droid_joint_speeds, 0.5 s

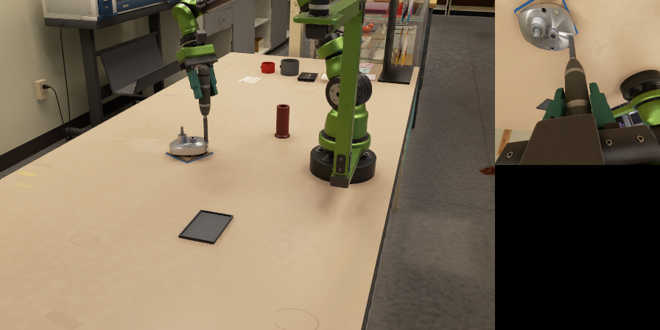R joints 25 29 28 89 -29 104 6, 377 20 179, -35 27 -90, -61 -79 1, 36. Camera -180 1260 576, 30 -86 -41, -94 -33 0

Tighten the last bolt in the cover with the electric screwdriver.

[0.00, 0.00, 0.00, 0.00, 0.00, -0.01, 0.00, 0.70]
